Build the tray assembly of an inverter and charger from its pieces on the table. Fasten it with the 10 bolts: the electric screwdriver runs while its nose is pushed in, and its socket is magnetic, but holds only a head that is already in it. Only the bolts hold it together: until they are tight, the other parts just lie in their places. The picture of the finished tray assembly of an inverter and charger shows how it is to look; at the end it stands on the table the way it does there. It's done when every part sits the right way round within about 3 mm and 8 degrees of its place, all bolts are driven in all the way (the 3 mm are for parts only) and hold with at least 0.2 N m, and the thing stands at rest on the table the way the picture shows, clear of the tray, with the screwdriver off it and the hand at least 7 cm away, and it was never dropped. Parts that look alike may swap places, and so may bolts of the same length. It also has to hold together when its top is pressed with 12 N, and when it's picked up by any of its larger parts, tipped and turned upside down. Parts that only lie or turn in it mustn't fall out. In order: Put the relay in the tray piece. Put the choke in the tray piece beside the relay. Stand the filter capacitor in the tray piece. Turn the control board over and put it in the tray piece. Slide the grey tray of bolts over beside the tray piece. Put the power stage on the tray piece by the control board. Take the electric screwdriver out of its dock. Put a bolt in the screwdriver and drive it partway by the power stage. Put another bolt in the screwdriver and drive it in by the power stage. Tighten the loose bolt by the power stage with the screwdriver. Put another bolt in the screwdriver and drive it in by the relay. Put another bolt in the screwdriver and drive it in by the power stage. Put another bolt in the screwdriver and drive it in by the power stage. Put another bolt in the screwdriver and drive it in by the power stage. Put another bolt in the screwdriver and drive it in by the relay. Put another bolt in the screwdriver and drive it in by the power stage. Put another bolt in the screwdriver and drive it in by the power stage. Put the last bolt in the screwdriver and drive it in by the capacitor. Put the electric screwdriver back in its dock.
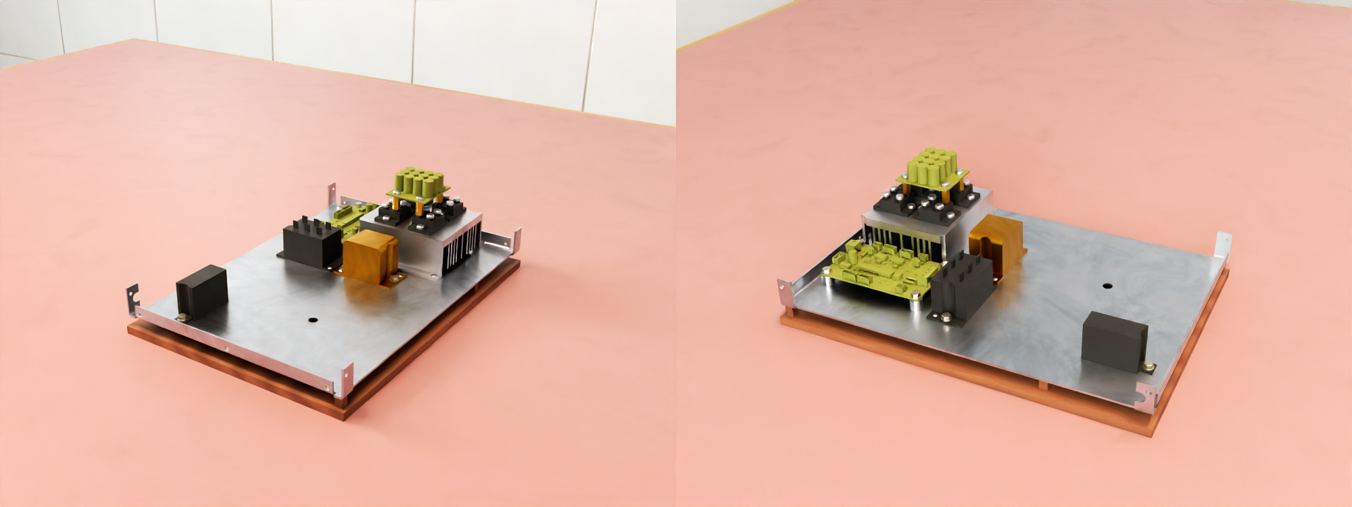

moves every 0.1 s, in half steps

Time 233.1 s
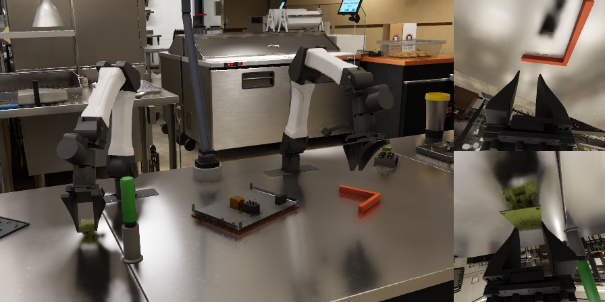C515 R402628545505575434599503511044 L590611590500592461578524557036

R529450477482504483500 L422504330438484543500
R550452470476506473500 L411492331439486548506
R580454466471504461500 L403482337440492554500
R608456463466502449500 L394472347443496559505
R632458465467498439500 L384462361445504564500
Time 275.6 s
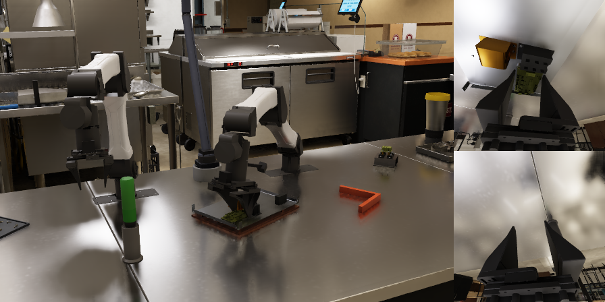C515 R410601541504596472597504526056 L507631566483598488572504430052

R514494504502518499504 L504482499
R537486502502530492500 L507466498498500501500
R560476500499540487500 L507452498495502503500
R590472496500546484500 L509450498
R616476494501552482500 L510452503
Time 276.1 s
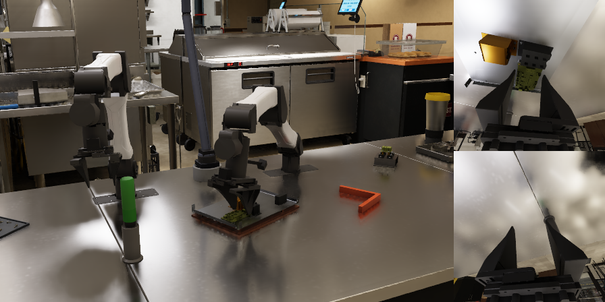C515 R420599541506595470599498513060 L508628565483598488572504431052

R633486497506554479500 L509446505495502503500
R645498500512558478503 L509442505
R648506503518560480500 L515434504493496502500
R650512506520562481496 L527420501489488501500
R649512509521562483500 L551414497487480501500
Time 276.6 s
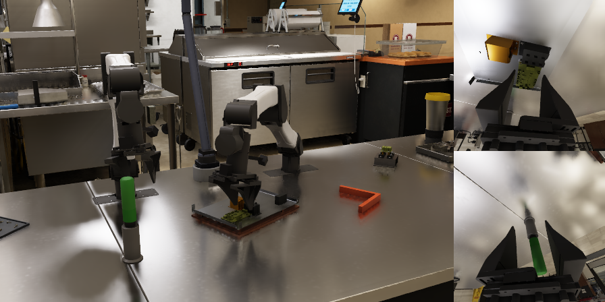C515 R448599541512595473598485488058 L509625566483598488572504431052

R645514517521562485500 L577416498490470499500
R643514524522562487500 L611424495490458499500
R641516532522562489500 L638438494492450500500
R638520542523562492500 L656452499494444498500
R633524544522562494500 L661454502492442498500
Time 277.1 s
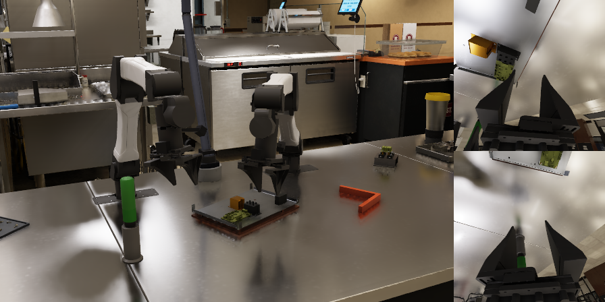C515 R475601547515597480589478461058 L529616566486598483586503450052

R628534549521560498500 L656450511490442497500
R623544550523558500500 L651446524490442497500
R622556546518552501500 L647446538490440497500
R624562538514546502500 L645450548490440497500
R605574535511538505500 L643458560492438498500
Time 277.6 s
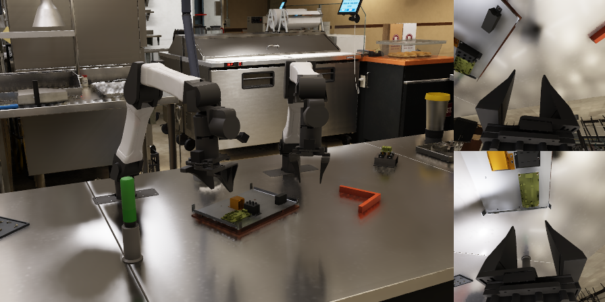C515 R499610558512599489577483439058 L557611573493598480598503482052

R580586534510530509500 L639462569492438498500
R549584526508524508500 L632466577493436496500
R525574513504518507500 L626466586493436496500
R509562505502514507500 L617470596493434496500
R502550499 L610476605495434495500
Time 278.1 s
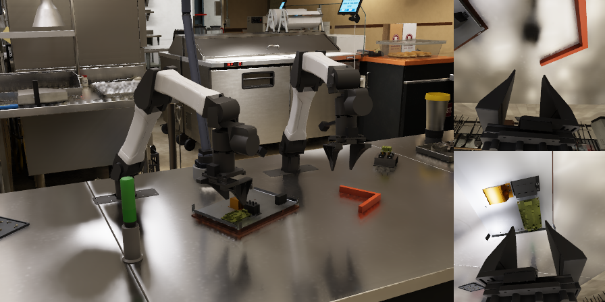C515 R506620564508600494572490431058 L581608589500598480598504519052

L598482612495436495500
L586486612497438495500
R502528494 L564488598497448495500
L548490575497460495500
L531492548495472495500
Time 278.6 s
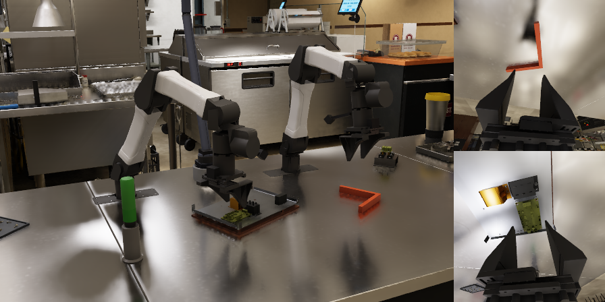C515 R506621563508599493571490430058 L594607609506598483587504549052

L520494526495482495500
hold
L509494505
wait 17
R500526492
R500530485495500503500
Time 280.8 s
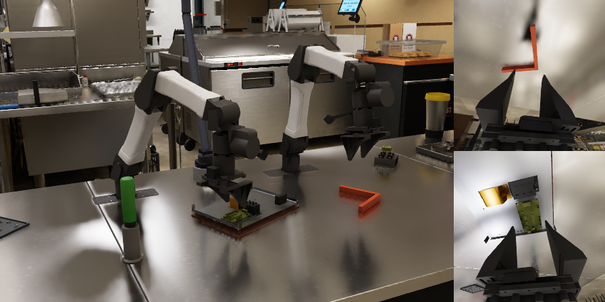C515 R506621563508599493571490430058 L595607611506598483585504552052

R501536482
R499550481
R495558486496498505500
R492564492498498506500
R491558494500498508500
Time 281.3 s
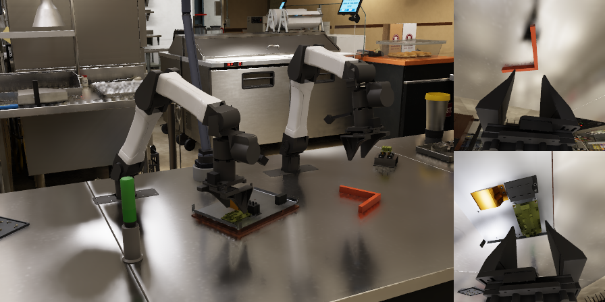C515 R506626562507599493571490430058 L595607611506598483585504552052

R494548492
hold
R496530491
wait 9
R493528494
R494532492499498504500
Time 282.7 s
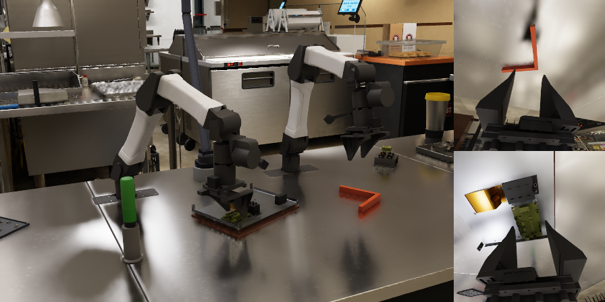C515 R506628562507599493571490430058 L595607611506598483585504552052

R493534494
R491538495
R491538495
R491534495
R493530494
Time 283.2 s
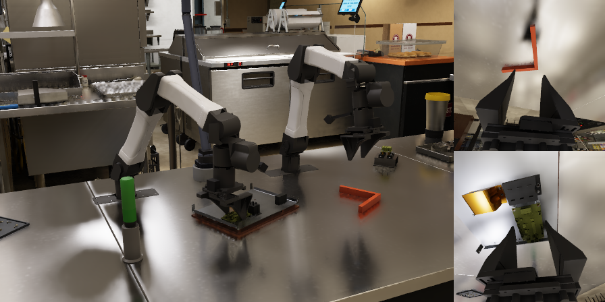C515 R506630563507600493571490430058 L595607611506598483585504552052

hold
hold
hold
R493522494499498504490
hold
hold
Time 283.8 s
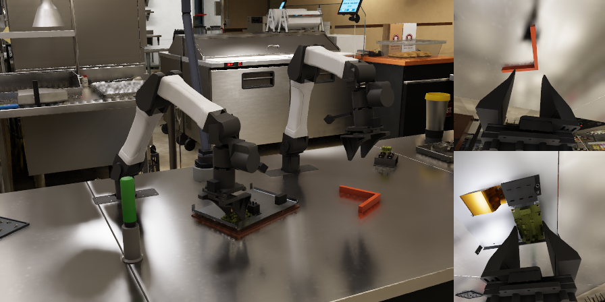C515 R506630563507599493571490430048 L595607611506598483585504553052

hold
R493522494499498504496
hold
R493522494499500504490
R493522494499500504490
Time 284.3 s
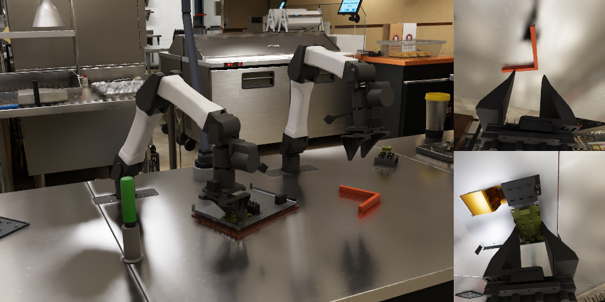C515 R506630563507599493571490430044 L595607611506598483585504553052

R493522494499500504490
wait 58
R493516494
R491496495499498504500
R493482496501498502500
R498482493504500501500
R506484487506500500500
R516488479503504497500
R519494482502506494500
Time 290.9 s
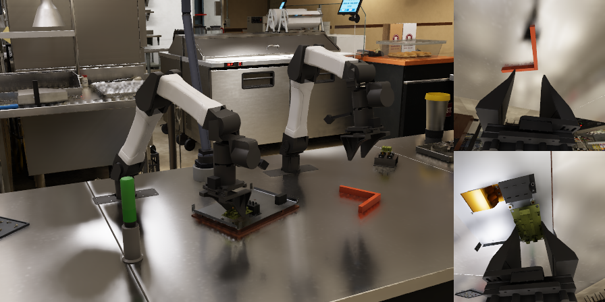C515 R507627561509599492570488430044 L595607611506598483585504553052

R512498503502504494500
R504496518502502494500
R502496521
hold
hold
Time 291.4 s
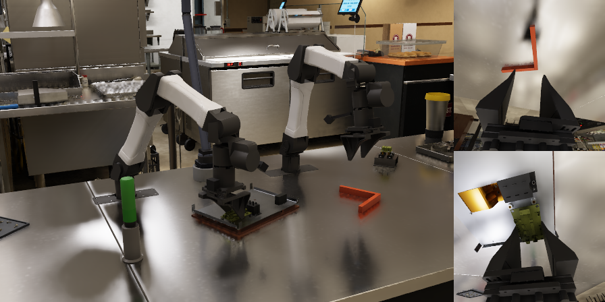C515 R506628562507600493570490429044 L595607611506598483585504553052

hold
R515476504
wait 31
R517478505
R519478507
R518480509
R520482510
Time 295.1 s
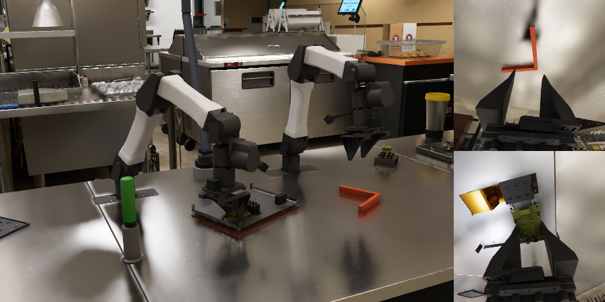C515 R507628562507599493570490429044 L595607611506598483585504553052

R518484511
hold
R514484508
R512482508
hold
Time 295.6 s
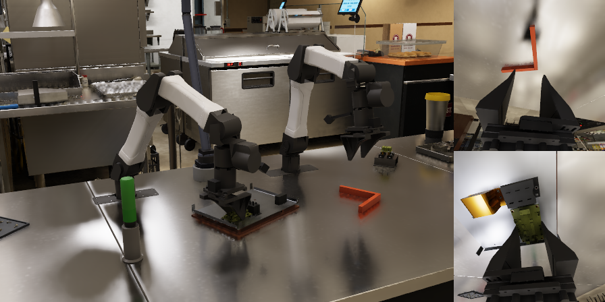C515 R507629563507599493570490429044 L595607611506598483585504553052

R511482505498500491500
R506494502499500498500
R500502500500500500500
R500502500499500502500
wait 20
R499484498500498500500
R495468496499498498500
R498472491502496499500
R501482488504496499500
R511490482
R515500481501498496500
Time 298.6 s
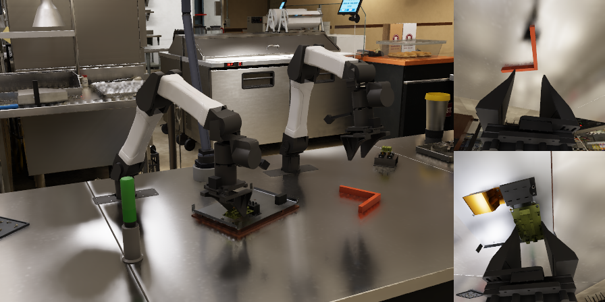C515 R507627562509599492570488430044 L595607611506598483585504553052

R512502495502500494500
R505494512502500494500
R504490518
hold
R505488512
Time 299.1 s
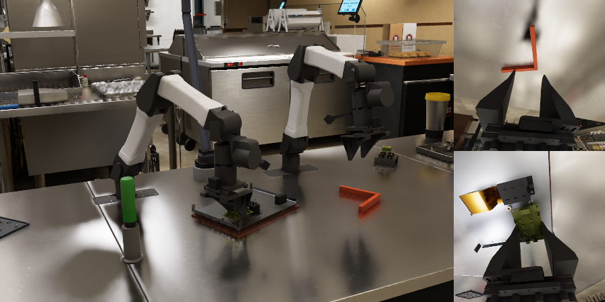C515 R508627562508599492570489430044 L595607611506598483585504553052

hold
hold
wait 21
R511482505
R511484507
hold
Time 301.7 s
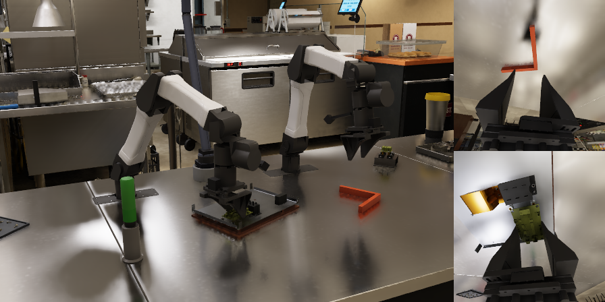C515 R507628562508599493570489430044 L595607611506598483585504553052

R510486509
R512484509
R512484509
R514482510
R514480508
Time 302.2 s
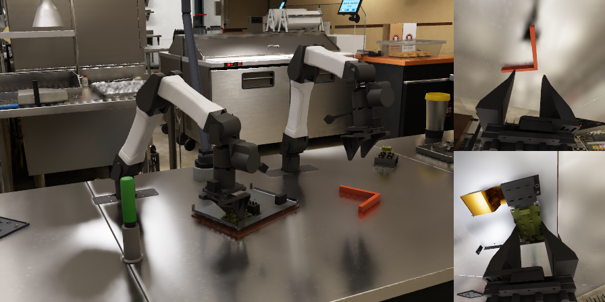C515 R507629563507600493571490430044 L595607611506598483585504553052

R512480508
hold
hold
R507488504498500493500
R502500501501500498500
R498504499500500500500
hold
hold
R500502500500500500500
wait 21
R501500498
hold
R501500498500500500515
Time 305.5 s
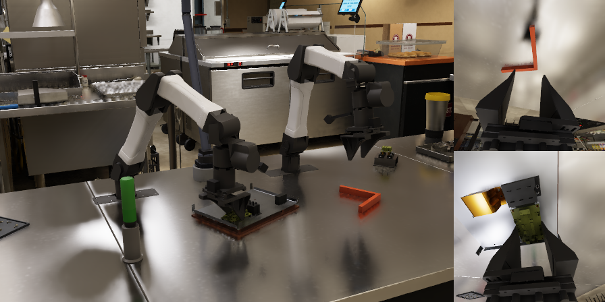C515 R506630563508599493570490430044 L595607611506598483585504553052

R502500499500500500508
hold
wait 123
R500494500 L510492503499498496500
R500482500499500498500 L516498511505502497500
R498470499 L532500521509502498505
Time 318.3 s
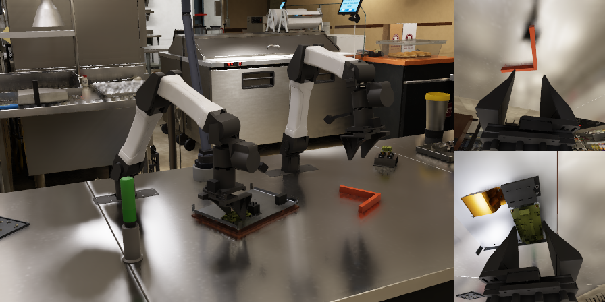C515 R506630563508599493570490430052 L596607611506598483585504553052

R500462500 L555500534511498497500
R498454501 L582500549515494498500
R498450501 L605502562516488496500
R497446503 L618502578518484496500
R495440505499496498500 L622502593518482496500
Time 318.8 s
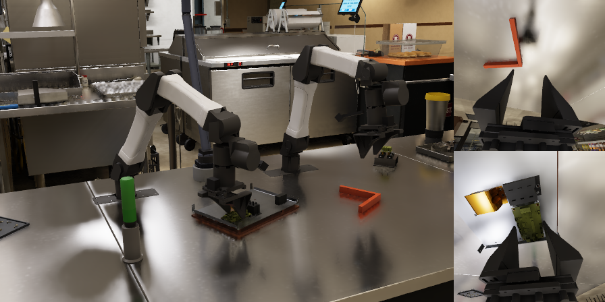C515 R506628563507600494570491430052 L609607618509599487580501560057

R493430502497494495500 L618500607519482499505
R494414498496486491500 L610502615518482501500
R484400489493480488503 L601502623518482503503
R468388479488472484500 L593502629517484505500
R445384466483468485489 L586502635517484505500
